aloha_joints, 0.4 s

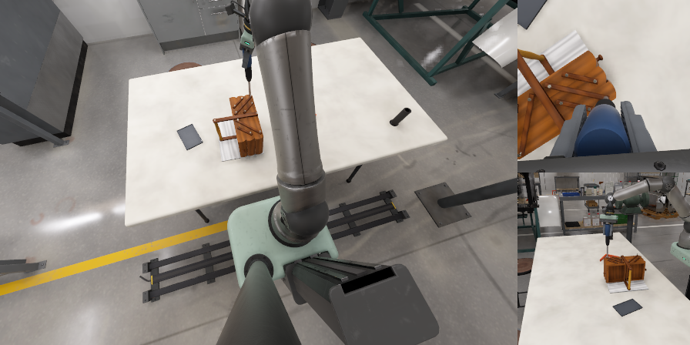R joints -5 37 -17 74 26 66 104, 673 -11 339, 14 22 -97, 85 -53 0, 34. Torso joints 571. Base. Camera -11 134 799, 39 -11 -91, -28 -96 0
[-0.079, 0.648, -0.289, 1.296, 0.451, 1.146, 1.808, 0.31, 0.571, 0.000, 0.000, 0.000]

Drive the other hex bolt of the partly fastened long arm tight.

[-0.075, 0.641, -0.286, 1.309, 0.457, 1.138, 1.800, 0.22, 0.571, 0.000, 0.000, 0.000]
